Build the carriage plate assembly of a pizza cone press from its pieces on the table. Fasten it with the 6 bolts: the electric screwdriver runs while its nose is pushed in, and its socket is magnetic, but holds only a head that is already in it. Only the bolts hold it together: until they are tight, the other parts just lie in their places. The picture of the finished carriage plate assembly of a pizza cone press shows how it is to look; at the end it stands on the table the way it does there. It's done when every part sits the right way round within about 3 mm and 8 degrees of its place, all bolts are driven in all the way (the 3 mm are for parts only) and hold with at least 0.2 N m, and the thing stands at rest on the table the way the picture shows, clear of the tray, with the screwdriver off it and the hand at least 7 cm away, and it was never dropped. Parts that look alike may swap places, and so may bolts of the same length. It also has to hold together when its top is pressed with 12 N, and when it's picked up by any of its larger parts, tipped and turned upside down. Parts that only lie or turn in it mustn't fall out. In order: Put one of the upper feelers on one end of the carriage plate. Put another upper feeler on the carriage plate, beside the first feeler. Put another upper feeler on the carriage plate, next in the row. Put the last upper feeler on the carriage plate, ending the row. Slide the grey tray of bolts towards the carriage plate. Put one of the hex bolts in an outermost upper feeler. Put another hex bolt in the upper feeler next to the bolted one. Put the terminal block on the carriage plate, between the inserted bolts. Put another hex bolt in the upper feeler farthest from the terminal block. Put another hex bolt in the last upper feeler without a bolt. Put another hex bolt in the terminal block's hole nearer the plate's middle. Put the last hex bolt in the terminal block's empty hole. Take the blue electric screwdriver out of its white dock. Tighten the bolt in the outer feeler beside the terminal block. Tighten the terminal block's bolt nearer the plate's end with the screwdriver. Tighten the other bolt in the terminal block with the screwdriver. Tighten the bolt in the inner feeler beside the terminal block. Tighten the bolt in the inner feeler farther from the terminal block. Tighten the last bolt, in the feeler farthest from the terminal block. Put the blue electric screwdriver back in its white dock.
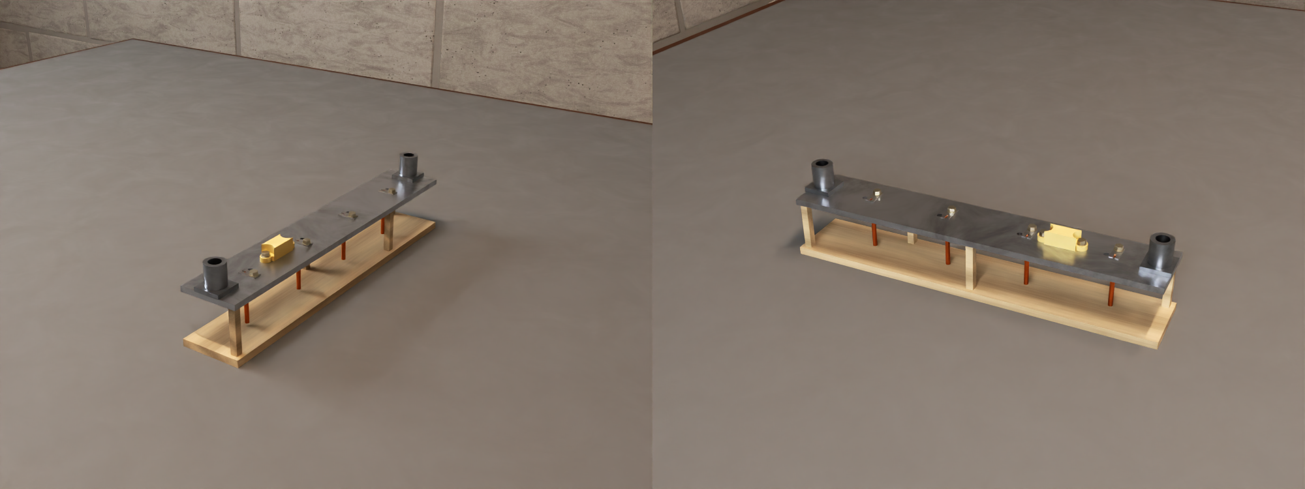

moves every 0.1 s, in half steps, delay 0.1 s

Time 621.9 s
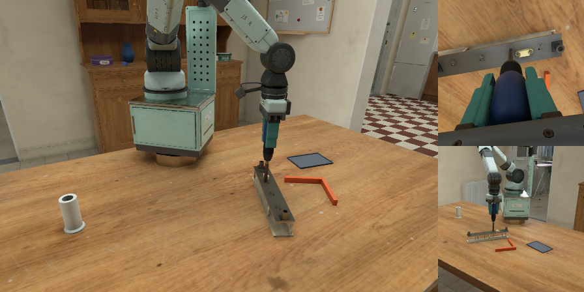C523 R537574429500600500494500600036e474464431

hold
hold
R500504500
hold
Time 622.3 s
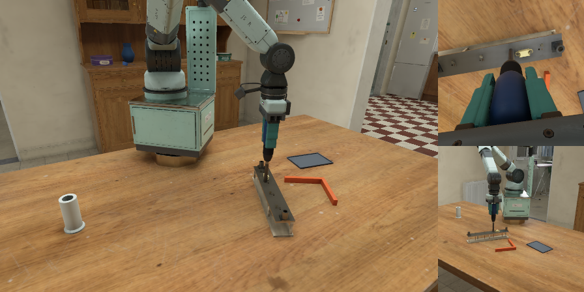C523 R537574429500600500494500600036e474464430

hold
hold
hold
hold
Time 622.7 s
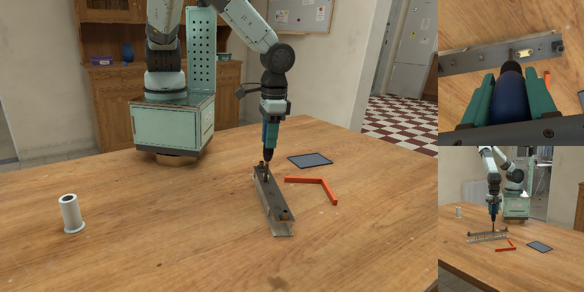C523 R537574429500600500492500600036e474464430

hold
hold
hold
hold
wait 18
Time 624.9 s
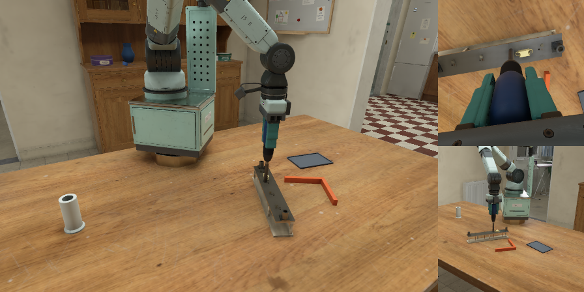C523 R537574429500600500494500600036e474464430

hold
hold
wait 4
R500500500500496500500
R500496500500492500500
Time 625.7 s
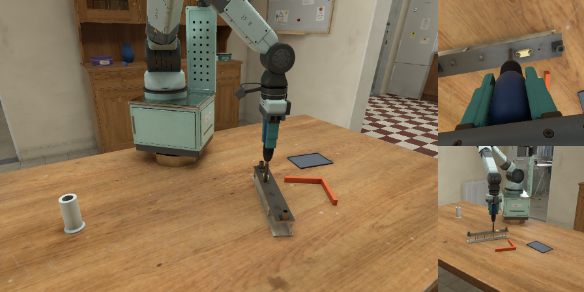C523 R537574429500600500493500600036e474464431

R500494500500492500500
R500494500
R500492500
R500488500
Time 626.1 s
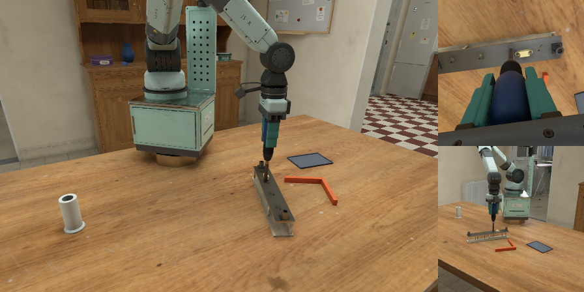C523 R537574429500600500489500599036e473464431

R500486500
R501486498
R503484495
R501482489
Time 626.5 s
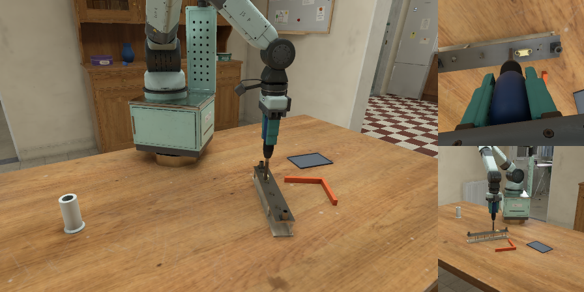C523 R537571429500600500489500599036e472463431

R503480479500502500500
R504482468500504500500
R507486460500504500500e494514487
R509492457500504500500
